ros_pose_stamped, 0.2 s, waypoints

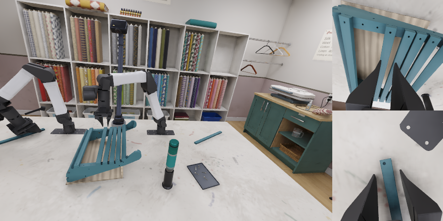R 66 -476 15, -26 22 -94, 65 76 0, 44. L 210 -43 137, 19 1 -98, -9 100 -1, 24. Camera 990 135 556, -91 18 -37, 15 98 11
right_pose: {position: {x: 0.0662, y: -0.4757, z: 0.0153}, orientation: {x: -0.339, y: -0.925, z: -0.057, w: 0.164}}
right_gripper: {position: 0.0438}
left_pose: {position: {x: 0.2103, y: -0.0431, z: 0.1366}, orientation: {x: -0.047, y: 0.994, z: 0.002, w: 0.097}}
left_gripper: {position: 0.0238}

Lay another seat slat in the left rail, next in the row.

right_pose: {position: {x: 0.0662, y: -0.4757, z: 0.0153}, orientation: {x: -0.338, y: -0.924, z: -0.064, w: 0.169}}
right_gripper: {position: 0.0305}
left_gripper: {position: 0.0242}
